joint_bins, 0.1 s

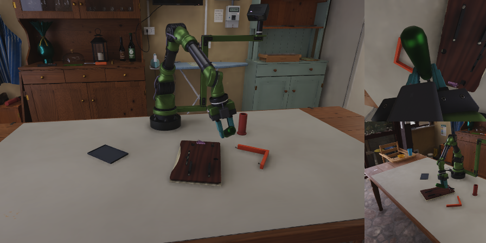R joints -14 26 7 98 -1 58 -3, 416 207 120, 4 27 -96, 0 -96 -27, 33. Camera 1257 -93 507, -92 14 -36, 15 99 0

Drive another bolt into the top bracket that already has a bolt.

129 126 130 130 123 131 117 0
